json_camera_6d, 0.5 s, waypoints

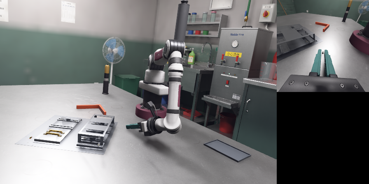R -36 154 949, -66 15 74, 74 -8 67, 10. Camera 376, 10 -97 -22
{"arm": {"position": [-0.036, 0.154, 0.949], "rotation": [-0.162, -0.985, 0.061, 0.737, -0.080, 0.671], "gripper": 0.010}}

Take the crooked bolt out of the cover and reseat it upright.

{"arm": {"position": [-0.036, 0.155, 0.949], "rotation": [-0.163, -0.985, 0.061, 0.738, -0.080, 0.671], "gripper": 0.000}}
